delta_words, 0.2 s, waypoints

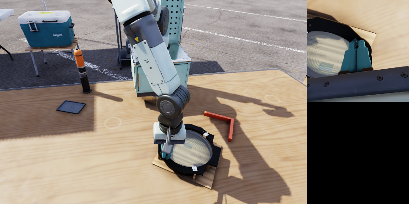R 55 524 388, -3 100 -1, -100 -3 -3, 6. Camera 591, 1 62 79, 100 -2 0

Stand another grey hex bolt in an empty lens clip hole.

R right 6 down 2 near 4 cw 41 close 6
